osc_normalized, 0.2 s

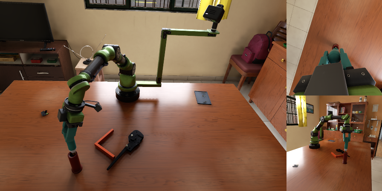R 561 -216 237, 18 -30 -94, -85 -52 1, 37. Camera 1037 26 797, -79 7 -61, 4 100 5

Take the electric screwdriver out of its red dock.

[-0.048, 0.075, 0.061, 0.000, 0.000, 0.000, 0.42]
